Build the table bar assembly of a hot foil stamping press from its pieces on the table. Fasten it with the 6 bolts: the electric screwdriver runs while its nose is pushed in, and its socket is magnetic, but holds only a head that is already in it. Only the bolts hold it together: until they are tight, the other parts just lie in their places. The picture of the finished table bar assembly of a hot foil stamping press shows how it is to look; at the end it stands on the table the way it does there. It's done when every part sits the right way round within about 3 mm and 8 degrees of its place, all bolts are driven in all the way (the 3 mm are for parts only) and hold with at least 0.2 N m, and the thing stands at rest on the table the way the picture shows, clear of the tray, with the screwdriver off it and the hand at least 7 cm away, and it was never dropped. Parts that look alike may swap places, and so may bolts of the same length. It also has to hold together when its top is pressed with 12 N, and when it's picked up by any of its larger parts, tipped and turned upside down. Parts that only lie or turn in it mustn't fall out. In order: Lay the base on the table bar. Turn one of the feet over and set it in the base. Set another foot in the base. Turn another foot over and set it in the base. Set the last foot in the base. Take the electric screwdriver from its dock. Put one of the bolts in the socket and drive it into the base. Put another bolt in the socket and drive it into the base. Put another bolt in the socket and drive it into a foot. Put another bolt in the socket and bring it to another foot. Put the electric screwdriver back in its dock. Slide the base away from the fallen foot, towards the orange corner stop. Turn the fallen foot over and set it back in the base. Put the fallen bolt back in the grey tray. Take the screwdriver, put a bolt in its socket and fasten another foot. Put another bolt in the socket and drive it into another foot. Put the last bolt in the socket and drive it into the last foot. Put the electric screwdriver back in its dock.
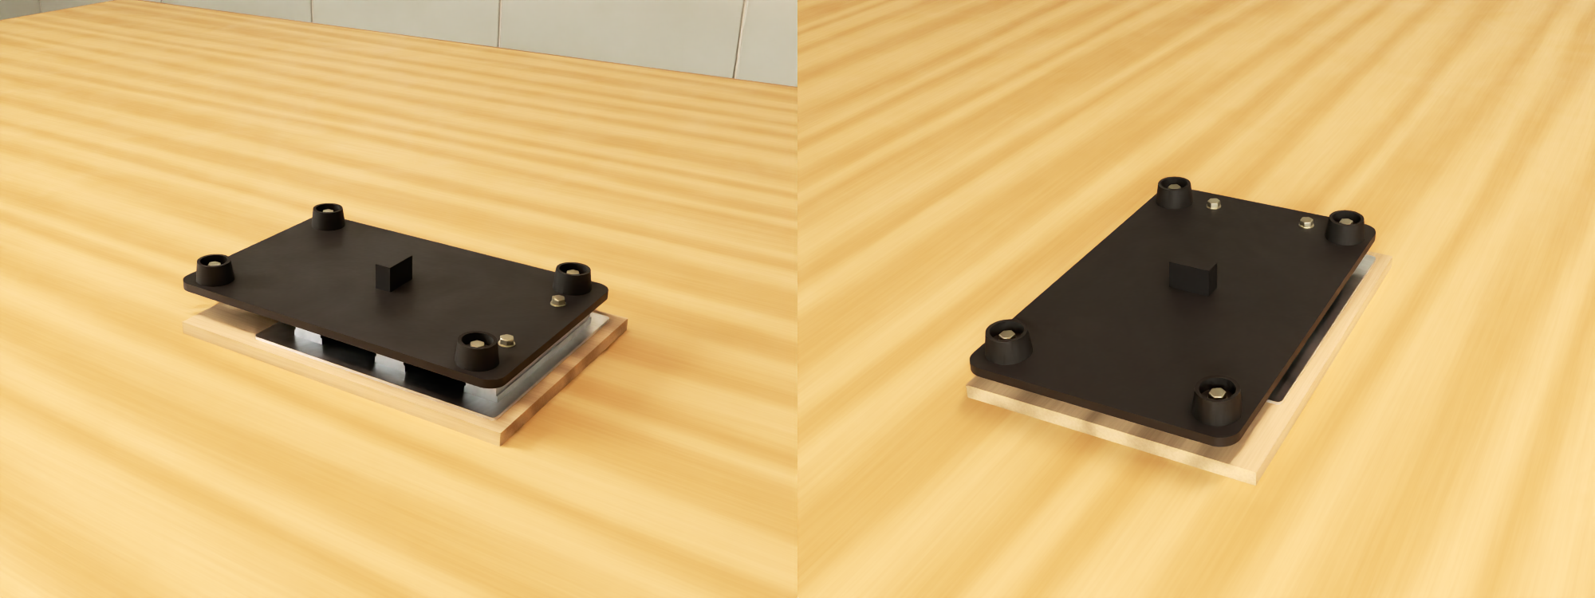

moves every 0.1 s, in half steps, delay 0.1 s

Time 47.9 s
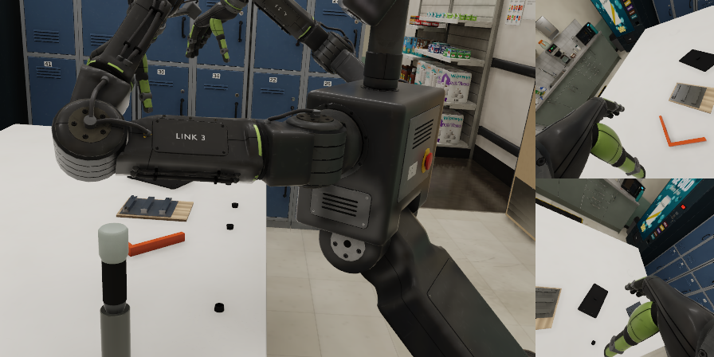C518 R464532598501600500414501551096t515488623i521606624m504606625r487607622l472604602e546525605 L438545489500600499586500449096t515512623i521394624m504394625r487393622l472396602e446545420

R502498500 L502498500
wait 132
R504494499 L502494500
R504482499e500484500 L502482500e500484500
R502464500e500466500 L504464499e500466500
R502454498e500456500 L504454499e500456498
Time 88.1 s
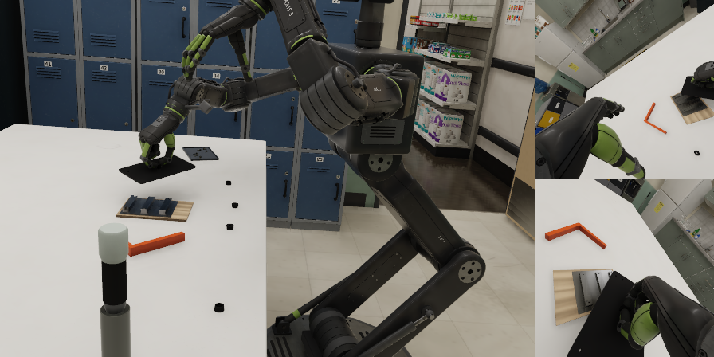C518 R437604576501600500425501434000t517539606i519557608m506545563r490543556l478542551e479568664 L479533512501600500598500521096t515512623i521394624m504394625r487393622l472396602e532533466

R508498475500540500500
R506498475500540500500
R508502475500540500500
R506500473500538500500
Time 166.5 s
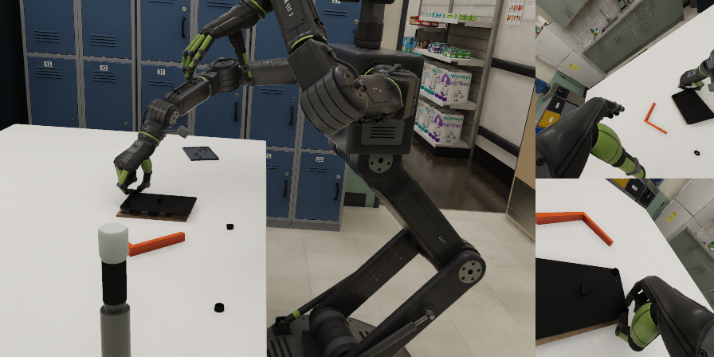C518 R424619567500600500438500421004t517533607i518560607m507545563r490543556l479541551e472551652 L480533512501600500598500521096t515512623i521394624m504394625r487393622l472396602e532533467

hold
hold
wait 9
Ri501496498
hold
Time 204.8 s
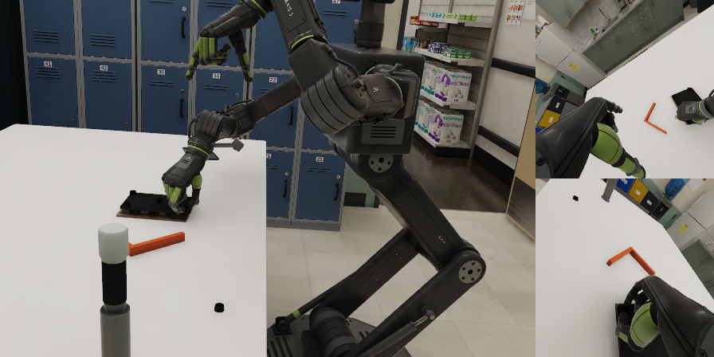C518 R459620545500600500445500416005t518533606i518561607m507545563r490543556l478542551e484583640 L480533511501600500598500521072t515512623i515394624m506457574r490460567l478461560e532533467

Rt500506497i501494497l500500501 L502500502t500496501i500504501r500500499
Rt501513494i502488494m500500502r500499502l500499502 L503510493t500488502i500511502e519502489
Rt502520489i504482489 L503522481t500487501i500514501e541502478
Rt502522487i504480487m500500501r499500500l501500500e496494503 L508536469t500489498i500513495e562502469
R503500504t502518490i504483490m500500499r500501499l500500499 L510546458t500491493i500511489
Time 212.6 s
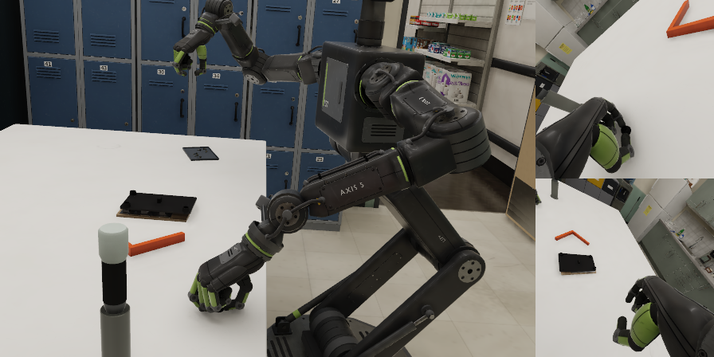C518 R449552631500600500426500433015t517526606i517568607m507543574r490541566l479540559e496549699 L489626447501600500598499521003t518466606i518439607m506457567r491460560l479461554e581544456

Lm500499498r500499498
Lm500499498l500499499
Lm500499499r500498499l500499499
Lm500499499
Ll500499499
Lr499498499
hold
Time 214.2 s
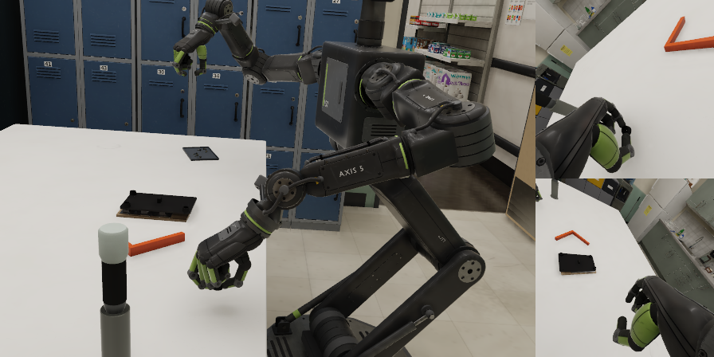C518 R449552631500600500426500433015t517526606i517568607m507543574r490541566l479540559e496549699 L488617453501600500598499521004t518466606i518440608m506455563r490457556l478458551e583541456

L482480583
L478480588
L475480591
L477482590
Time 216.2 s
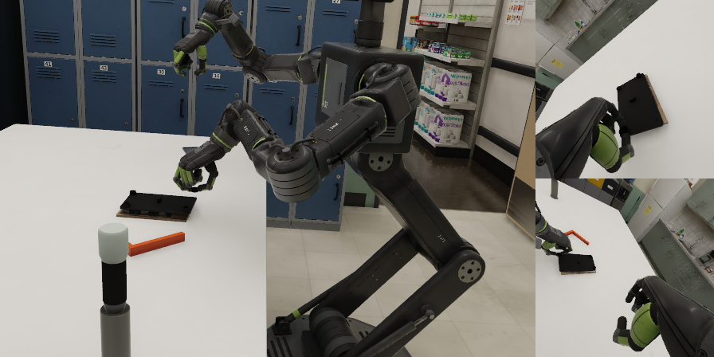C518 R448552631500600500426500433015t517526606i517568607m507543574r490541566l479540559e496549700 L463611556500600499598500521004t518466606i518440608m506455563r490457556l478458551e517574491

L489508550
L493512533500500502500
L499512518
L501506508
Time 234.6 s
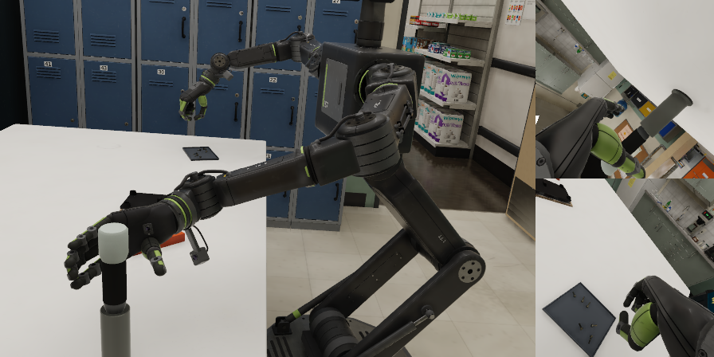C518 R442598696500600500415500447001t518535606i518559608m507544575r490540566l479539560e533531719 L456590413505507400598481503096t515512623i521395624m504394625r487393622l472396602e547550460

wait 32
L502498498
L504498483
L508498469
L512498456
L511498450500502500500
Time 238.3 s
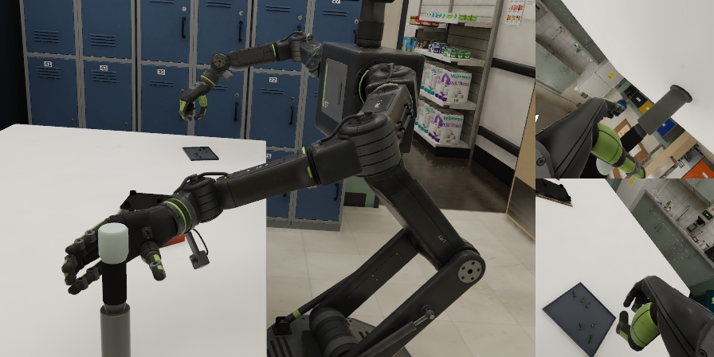C518 R442598696500600500415500447001t518535606i518559608m507544575r490540566l479539560e533531719 L457590407505507400598481503096t515512623i521395624m504394625r487393622l472396602e548550460

L509500450
L508500454
L506500459
L507498463
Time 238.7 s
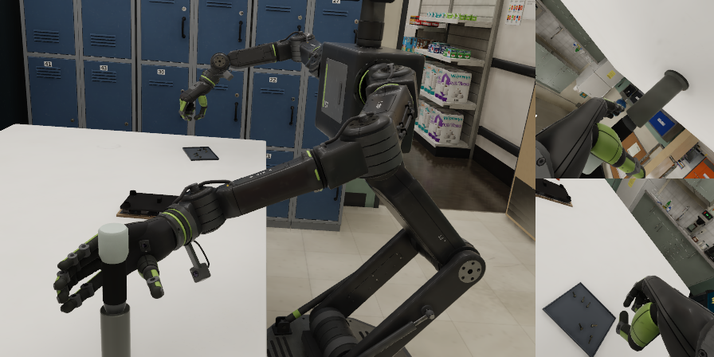C518 R442598696500600500415500447001t518535606i518559608m507544575r490540566l479539560e533531719 L458591398504507400598481503096t515512623i521395624m504394625r487393622l472396602e548550460

L505498465
L503498467
L502498469e488496504
L502498473
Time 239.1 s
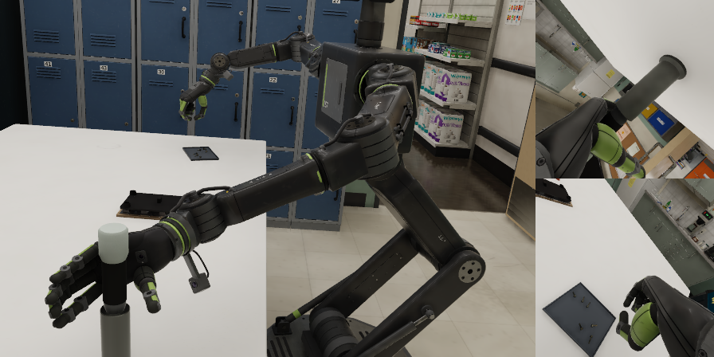C518 R442598696500600500415500447001t518535606i518559608m507544575r490540566l479539560e533532719 L458591389504507400598481503096t515512623i521395624m504394625r487393622l472396602e546551461

hold
L503498495
hold
hold
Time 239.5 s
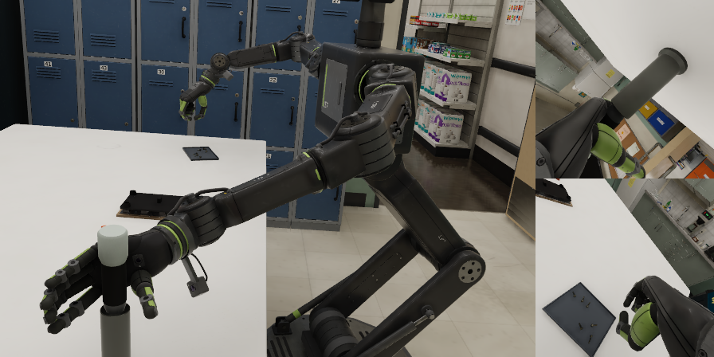C518 R442598696500600500415500447001t518535606i518559608m507544575r490540566l479539560e533532719 L458591388504507400598481502096t515512623i521395624m504394625r487393622l472396602e545551461

hold
Lt502496501i501511503m500503500
Lt508478504i500543497m500523498r500513502l501504502
Lt514451498i499564471m501558474r501551490l502526507
Lt513435482i499547441m501557452r502567461l506560492
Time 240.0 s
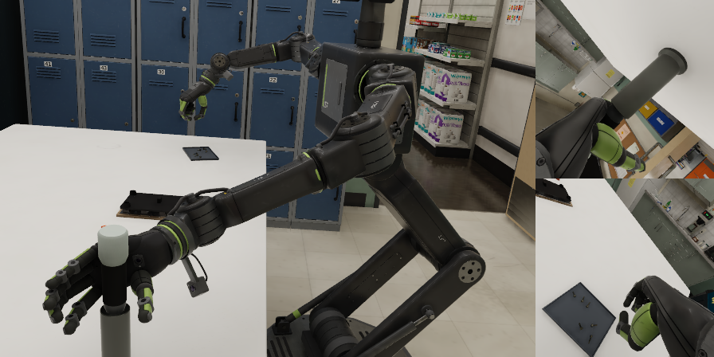C518 R442598696500600500415500447001t518535606i518559608m507544575r490540566l479539560e533532719 L458591388504507400598481503063t521498626i521428625m504412624r487403623l472399604e545551461

L504498497t510454481i499517449m501534446r503547439l506561461
Lt505476485i500498474r502516451l507534449
Lt502489491i501495491m500501489l500505463
Lt501494494i501495491m500500493r500498487l498497483
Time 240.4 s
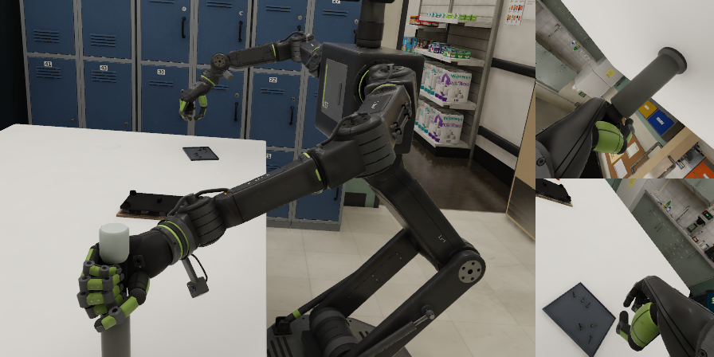C518 R442598696500600500415500447001t518535606i518559608m507544575r490540566l479539560e533532719 L458591388504507400598481503000t533441608i520462572m505461573r490465571l479466569e545551461

Lt501494495i501495490m500499492r500497487l499496484
Lt501496496i501494490m501499491r500496486l500495483
L504490499t500498498i501494489m501499490r500495485l500494482
L504478499t500497498i501493488m501498489r500494484
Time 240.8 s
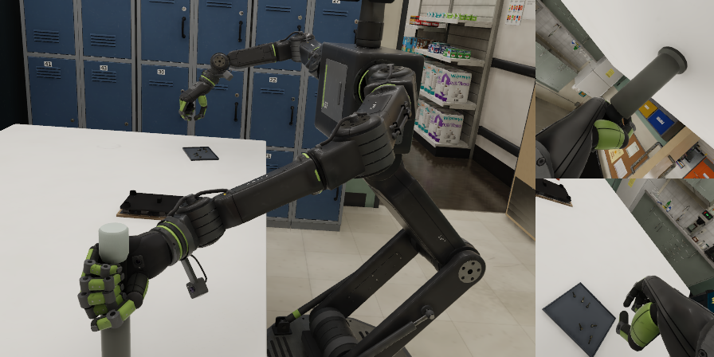C518 R442598696500600500415500447001t518535606i518559608m507544575r490540566l479539560e533531719 L458591388504507400598481503000t535437603i520462571m505462572r490466570l478466569e545551461

L504466501t500496498i501492488m500498488r499493484l500493482
L503462504i501492487m500497488r499492484l500493482
L500456502t500496497i502491487r499492482l500493481
L498446502t499496497m501496487r500491483
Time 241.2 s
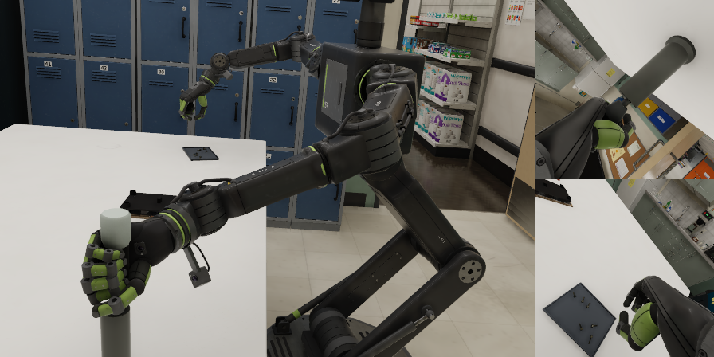C518 R442598696500600500415500447001t518535606i518559608m507544575r490540566l479539560e533531719 L459583388504506400598481503000t535436603i520462570m505463571r490466569l478467568e548547460

L500436500m501495487r500492482l499492479
L500422500t499496497i501491487m501495486r500491483
L500420500t499495497r499491482l499491480
L500430500i501492486m500495485l499491479
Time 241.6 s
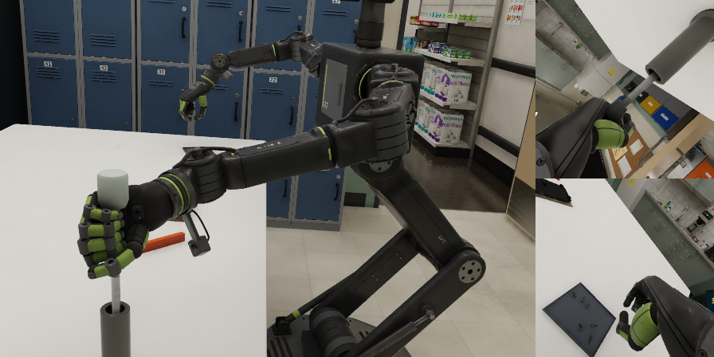C518 R442598696500600500415500447001t518535606i518559608m507544575r490540566l479539560e533532719 L458570387504506400598481503000t535436602i520462570m506463571r491466569l479468567e550544459

L498446502502500500500
L501456504r500491481l499491478
L503470504
L504484501r500491480
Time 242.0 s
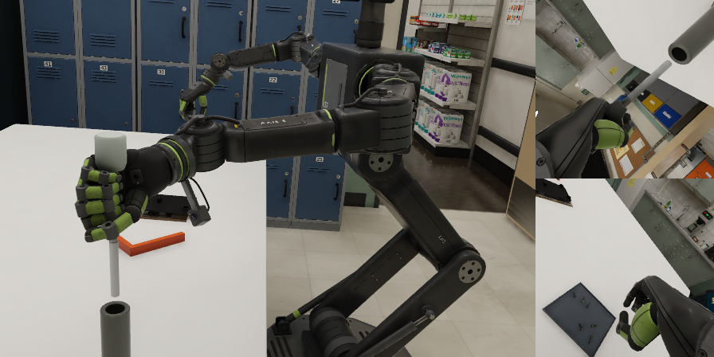C518 R442598696500600500415500447001t518535606i518559608m507544575r490540566l479539560e533532719 L458560388504507400598480503000t535435602i520463570m505463570r491467568l479469567e551540458

Lt498495497m500494485
Ll499490478
Li501491486r499491479
hold
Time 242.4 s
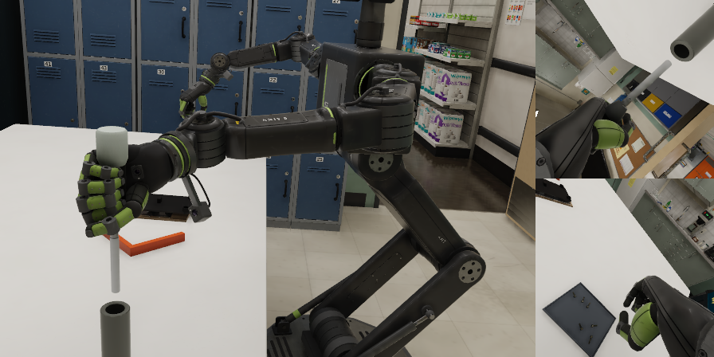C518 R442598696500600500415500447001t518535606i518559608m507544575r490540566l479539560e533532719 L458559388504507400598480503000t535435602i520463570m505464570r491468568l479469566e551539458

Lt499494497m500494484l498490478
hold
hold
Lt498494496i502491486r500490479
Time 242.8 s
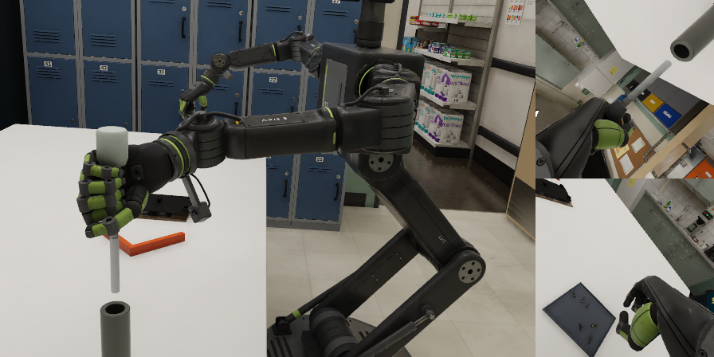C518 R442598696500600500415500447001t518535606i518559608m507544575r490540566l479539560e533532719 L458559388504507400598480503000t535435603i520463569m505464570r491469567l479470566e551539458

Ll499489478
hold
hold
Lt498493495
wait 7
Li501491485
Lr499490479
Lt497493495
Lm500493485
Ll498490478
hold
Lt498493496
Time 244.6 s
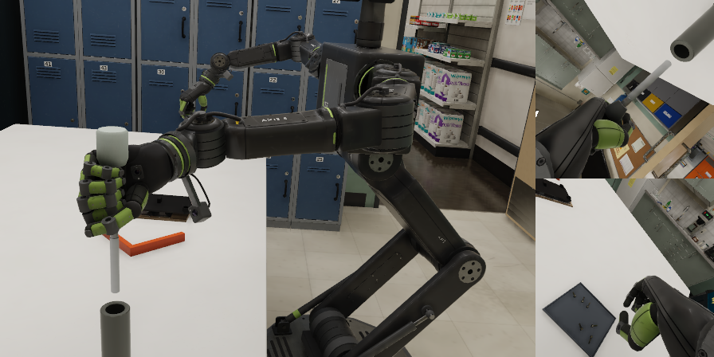C518 R442598696500600500415500447001t518535606i518559608m507544575r490540566l479539560e533532719 L458559388504507400598480503000t534435602i520463569m505465569r491469567l479471566e551539458

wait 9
Lt498492495
Lm500493486
Lt498492494
hold
hold
Li502491486
hold
hold
hold
Ll499489478
hold
Li501491486r500489479
Lt498493495
hold
R502500502498498500500 L503494504
R504508501496490499500 L501480510e504486499
R507518503495480497500 L501466522502502502500t498493496
R507526505493468495500 L500466540502506502500l498490478
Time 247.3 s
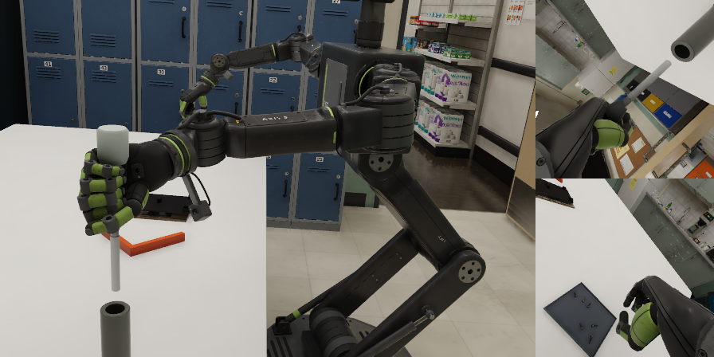C518 R443599696501600499417500444001t518536606i518559608m507544575r490540566l479539560e533532719 L458558388504506400598480503000t535434601i520463569m506464569r491469567l479470566e552538458

R511534505493460493500 L498474559502510500500
R511538505493456491500 L495476576500510500500
R511540505493454491500 L492482588500512500500
R508538503493456491500 L492484596502512500500
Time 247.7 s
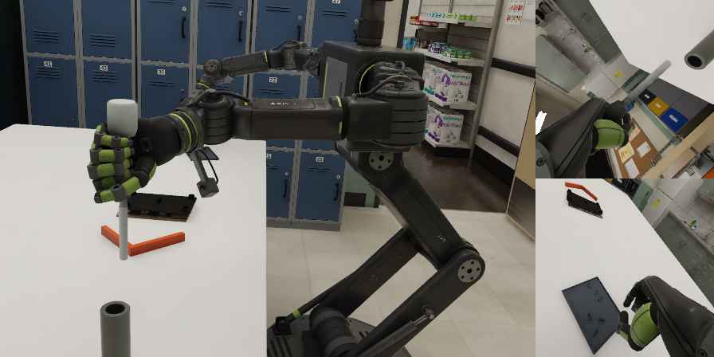C518 R445606696507600495436500423001t518535606i518559608m507544575r490540566l479539560e526541718 L457552400497507400598481496000t535435602i520463569m506465569r491469567l479471566e557536457

R508530501495464491500 L492484600502512500500
R506520499497472492500 L494486600500514500500
R504514501499480494500 L496488596500514500500t499493495e500492500
R502506502500490498500 L493484594502512502500
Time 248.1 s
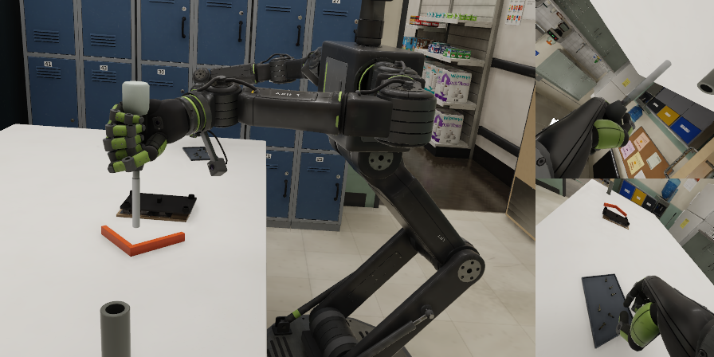C518 R446613697515599493460499408001t518535606i518559608m507544575r490540566l479539560e517552713 L455550422487506401597481486000t535435602i520463569m506465569r491469567l479471566e559536456

R502500500 L491482594502512502500
L494486596502514500500r499489479
L497488595502514500500e480492505
Re500508502 L497490595502512500500
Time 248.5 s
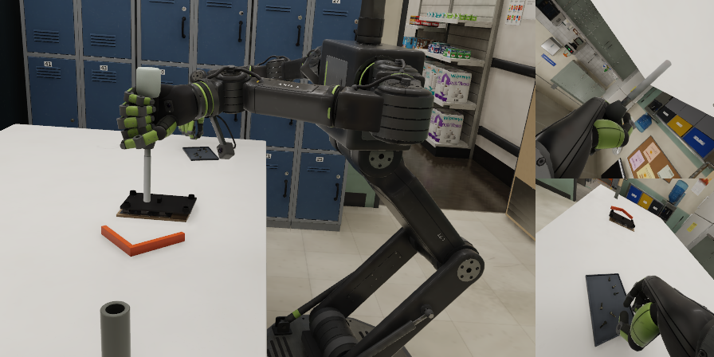C518 R446615697516598493464499407001t518535606i518559608m507544575r490540566l479539560e515553711 L453547443477506403595481476000t535435602i520463569m506465569r491469567l479471566e557535457

L495490594500512500500l498489479e469490508
L493490590500512500500
L493484590502512500500
L491486592502514500500
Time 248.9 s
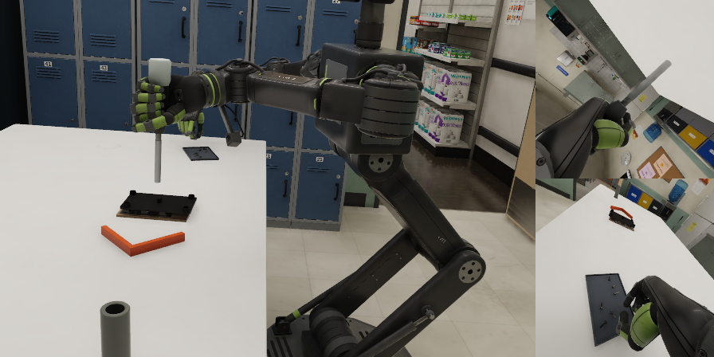C518 R446615697516599493464500407001t518535606i518559608m507544575r490540566l479539560e516554712 L452545464467506406592481467000t535435601i520463569m506465569r491469567l479471566e551533458

L489484594502514500500i502491486
L494486598502512500500e445484522
L498490597502512500500
L497494593500514500500r499489480
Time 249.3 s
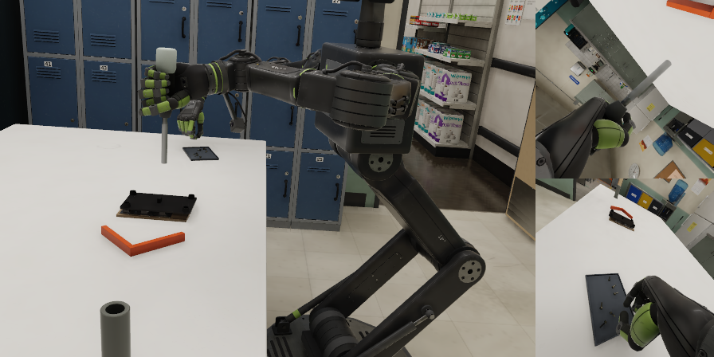C518 R446615697516599493464500407001t518535606i518559608m507544575r490540566l479539560e515554712 L449543485458506410588481457000t535435601i520463569m506465569r491469567l479471566e540531462

L497498589502514500500e446490532
L497498591502512500500
L497498593502512500500
L495500594502514500500i501491486m499493487
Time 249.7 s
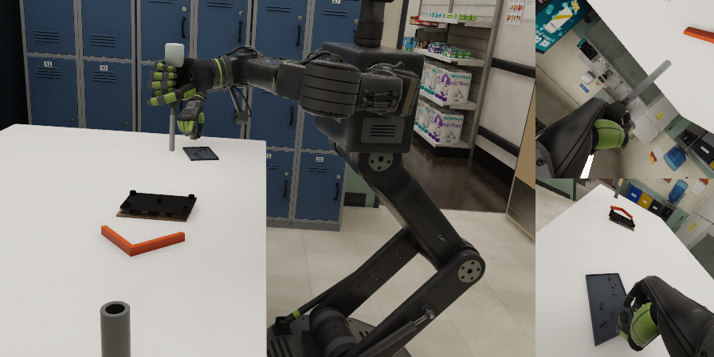C518 R446615697516599493464500407001t518535606i518559608m507544575r490540566l479539560e515554712 L448542506449506414584481449000t535435601i520463569m506465569r491469567l479471566e528529469

L495500592500514500500e443490551
L495498594500512500500
L494498596502512500500t498494496
L493500594502514500500m500493487
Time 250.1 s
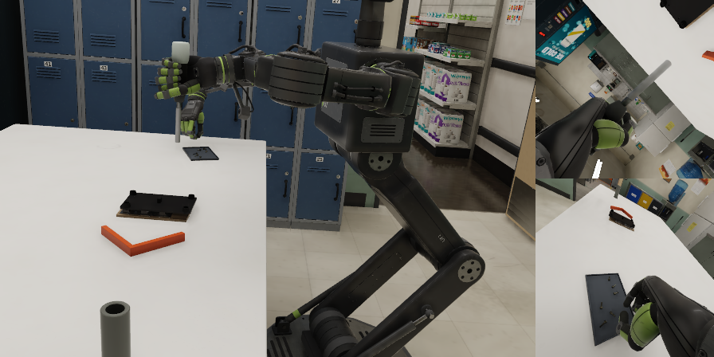C518 R446615697516599493464500407001t518535606i518559608m507544575r490540566l479539560e515554712 L446542528440505420578481441000t535434601i520463569m505465569r491469567l479471566e515528481

L495500590502514500500e456494561
L499500589502514500500
L501500591502514500500
L499498591502514500500
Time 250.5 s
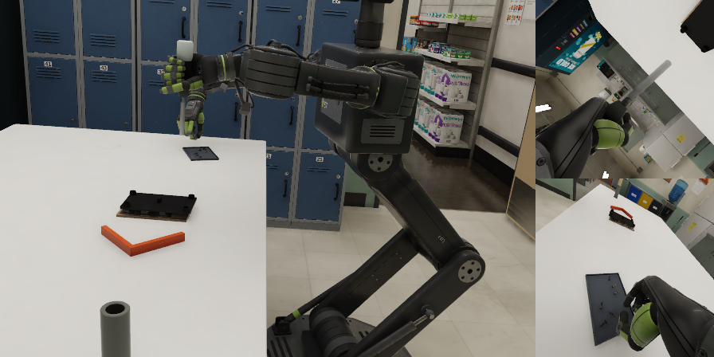C518 R446615697516598493464500407001t518535606i518559608m507544575r490540566l479539560e516554712 L444543549433506426572482433000t535434601i520463569m505465569r491469567l479471566e505527494

L497500593502514500500
L499500595500514500500e470496575
L501500595500514500500l499489479
L501500593502514500500
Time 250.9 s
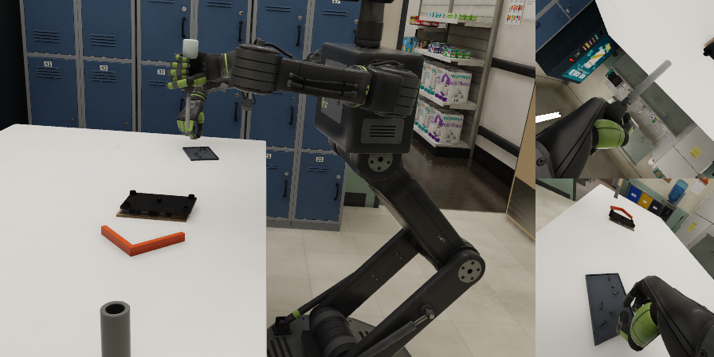C518 R446615697516599493464500407001t518535606i518559608m507544575r490540566l479539560e516554712 L443544570426505433565482426000t535434601i520463569m505465569r491469567l479471565e498528510

L500502587502512500500
L498500573502510500500
L499498561502510500500e495498549
L500496544502508500500r499489481
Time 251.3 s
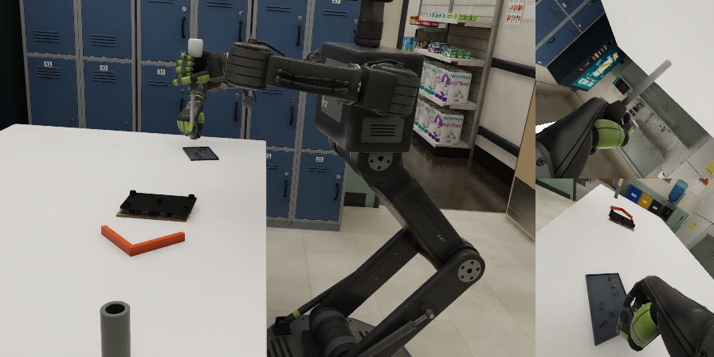C518 R446615697516598493464499407001t518535606i518559608m507544575r490540566l479539560e516554712 L443545590420505440559482421000t535434601i520463569m505465569r491469567l479471565e494529525

L502494528500506500500l498489479
L502492514
hold
Ll499489479
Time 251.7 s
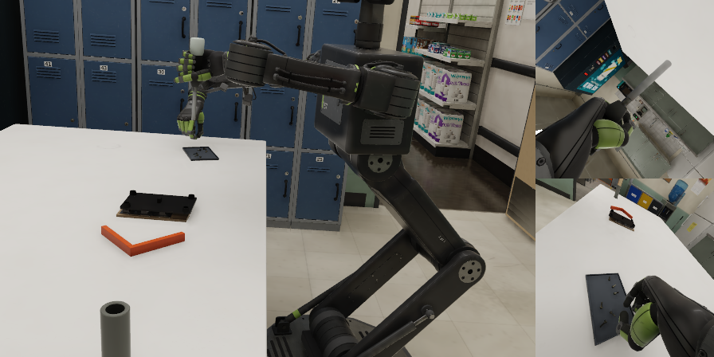C518 R446614697516599493464500407001t518535606i518559608m507544575r490540566l479539560e516554712 L442544598418505443555482419000t535434601i520463569m505465569r491469567l479471565e494528530

hold
Lt499495497l498489479
L504498497502500498500
hold
hold
Lm500493487
hold
hold
hold
Ll499489479
Lr498489481
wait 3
R504498497
R506510497500502500500
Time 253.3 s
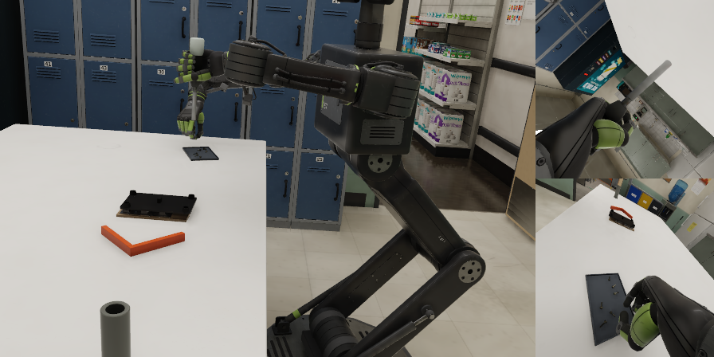C518 R446615697516599493464499407001t518535606i518559608m507544575r490540566l479539560e516554712 L442545597418505443555482418000t536435602i520463569m505465569r491469567l479471565e494528530

R510526497e502500500 Lr499489482
R512532496502504500500 Ll498489479
R510528497 Lt498495497
R508526497500504500500
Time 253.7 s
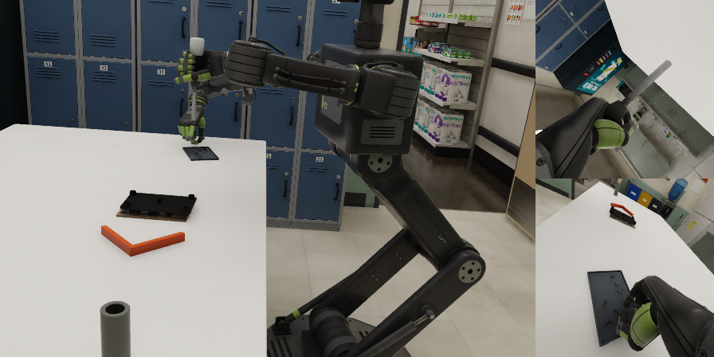C518 R447620696516598494462500407001t518535606i518559608m507544575r490540566l479539560e516554712 L442545597418505443555482418000t536435602i520463569m505465569r491469567l479471565e494528530

R504520499
R504510499
hold
hold
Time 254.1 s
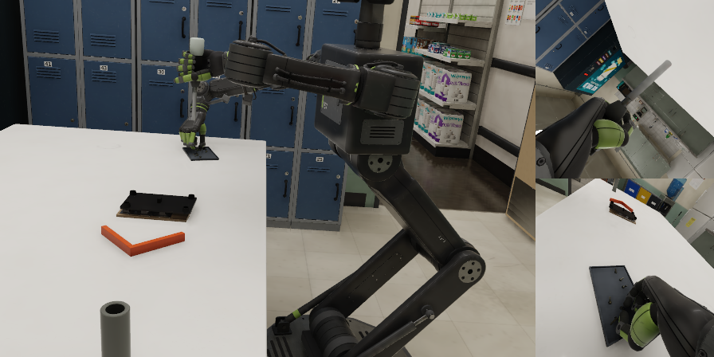C518 R448625696516598493461500408001t518535606i518559608m507544575r490540566l479539560e517556712 L442545597418505443555482418000t535435602i520463569m505465569r491469567l479471565e494528530

Lm500492488
hold
R502498498 Li502491487r500489482l499489479
hold
R499498496
R500500498
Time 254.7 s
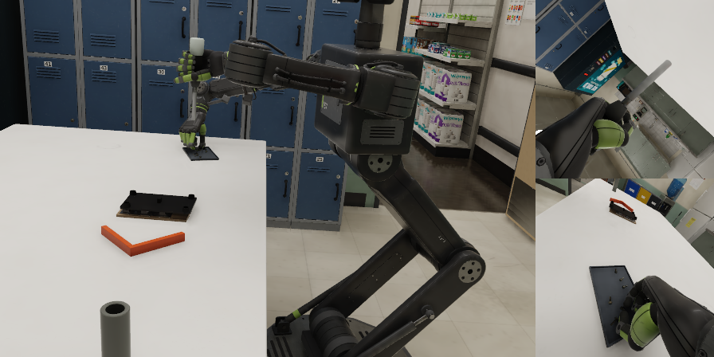C518 R448625696516598493461500408001t518535606i518559608m507544575r490540566l479539560e516556712 L442545597418505443555482418000t535435602i520463569m506464570r491469567l479471565e494528530

R502500498 Lm500493487
Lr499489482
R504500499t500501499i500498499m500500499
Rt501504498i501496498m500500497r500500497l500500498
Rt500503499 Li501491487
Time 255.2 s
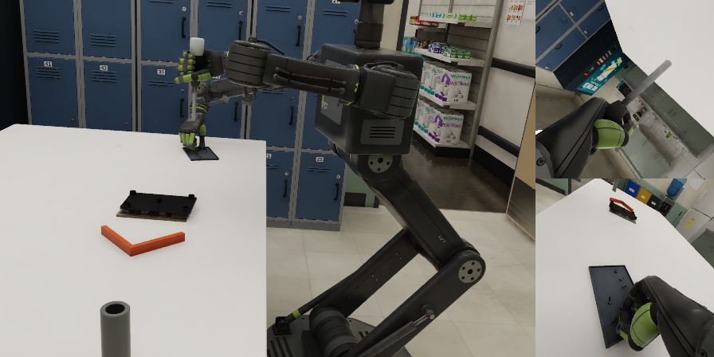C518 R448625696516598493461500408000t518536606i518558608m507544574r490540566l479539560e516556712 L442545597418505443555482418000t535435602i520463569m506464570r491469567l479471565e494528530

Rm500500497r500500497l501500497 L502496500l498489479
Rt500501500m500500497r500500497
Rm500500497r500500497l501500497
Rt500501500i500499500m500500497r500500497
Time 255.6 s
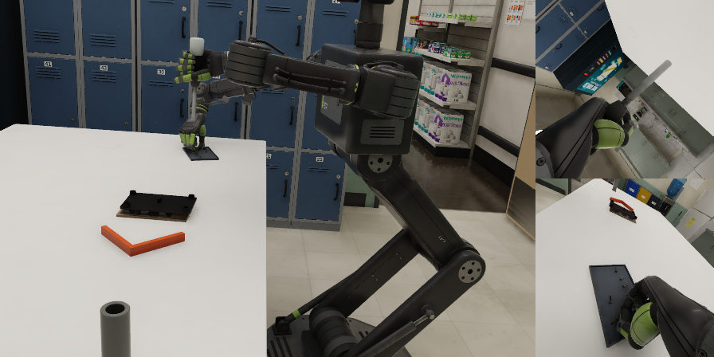C518 R448626696516598493461500408000t518539605i519555606m507544570r491540562l479539556e516556712 L442544598418505443555482418000t535435602i520463569m506464570r491469567l479471565e494528530

Rt500501500m500500497l500501498
Rt500501500m500500497r499501498
Rt500501500i500499500l500501499 Lr498489482
Rr500501499l500501499
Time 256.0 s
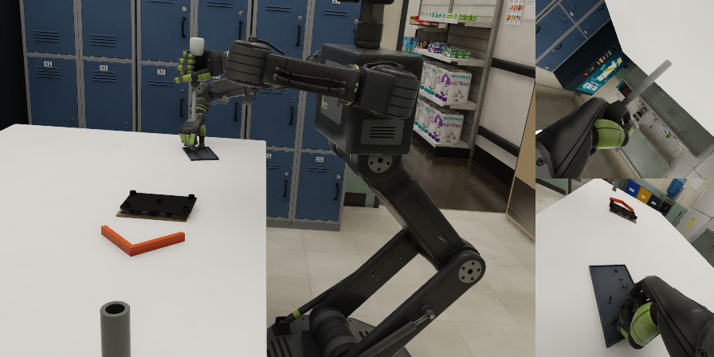C518 R448626696516598493461500408000t518540605i519554606m507544566r490540559l479540554e516556712 L442544598418505443555482418000t535435602i520463569m506464570r491469567l479471565e494528530

Rt500501500r500501499
Rt500502500
R501492496
Ri500498500
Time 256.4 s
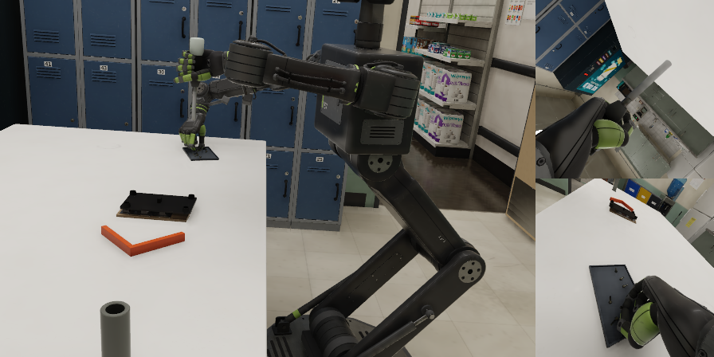C518 R448626696516598493461500408000t518540605i519554607m507544565r490542558l479541553e516556712 L442544598418505443555482418000t535435602i520463569m506464570r491469567l479471565e494528530

R501496496 Lr499489482
hold
R502500498t500502499i500497499
hold
